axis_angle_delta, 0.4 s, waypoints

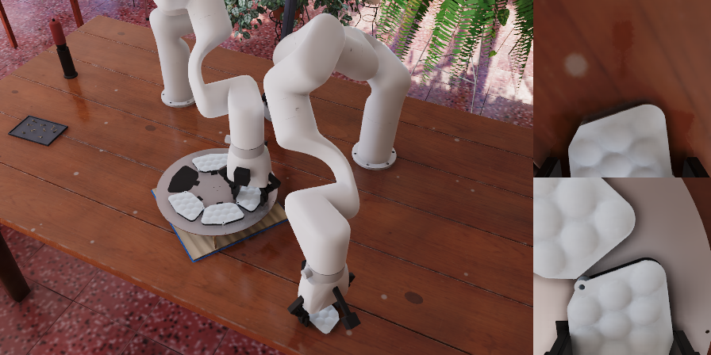R 418 116 80, 0 0 -100, -14 99 0, 64. L 604 384 19, 0 0 -100, 85 -53 0, 78. Camera 1195 552 1015, -64 -32 -70, -44 90 0

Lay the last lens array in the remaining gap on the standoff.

right position: 0.0 0.0 -0.1; gripper: 6.0
left position: 0.0 0.0 0.0; rotation: 0.00 0.00 -1.00 0.5; gripper: 6.1
